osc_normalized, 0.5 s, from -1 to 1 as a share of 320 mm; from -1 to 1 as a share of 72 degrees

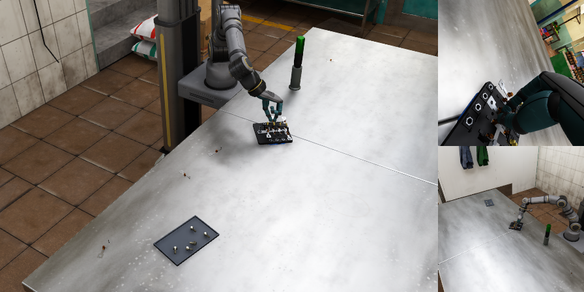R 464 -321 48, 16 -14 -98, 83 56 5, 0, tips 14 34 104, 14 47 106, 5 37 56. Base. Camera 998 -1553 949, -41 68 -61, 85 53 1

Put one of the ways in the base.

[-0.003, 0.002, -0.027, -0.017, -0.075, 0.029, 1.00, 0.000, 0.000, 0.000, 0.000, 0.000, 0.000, 0.000, 0.000, 0.000, 0.000, 0.000, 0.000]
